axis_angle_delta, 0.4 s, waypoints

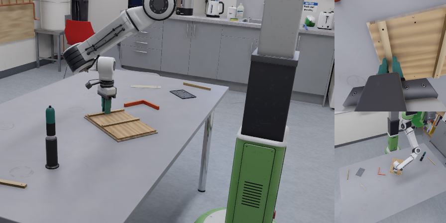R 667 -258 32, 0 0 -100, -83 56 0, 15. Base. Camera -160 1322 682, 29 -89 -34, -94 -33 7

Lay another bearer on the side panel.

position: -0.2 0.0 -0.2; rotation: -0.88 0.43 -0.21 0.3; gripper: 1.0
base: 0.0 0.0 0.0
